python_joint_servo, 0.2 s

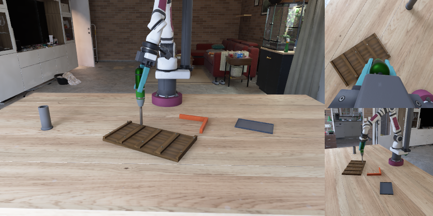R joints 5 15 116 -38 49 65, 369 -105 180, 14 -30 -94, -91 -42 0, 35. Camera 1231 17 410, -94 -3 -34, -3 100 0
arm.servo_j([0.096, 0.262, 2.030, -0.668, 0.847, 1.139])
arm.gripper.move(0.035)

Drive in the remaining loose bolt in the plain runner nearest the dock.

arm.servo_j([0.095, 0.266, 2.039, -0.671, 0.832, 1.153])
arm.gripper.move(0.026)
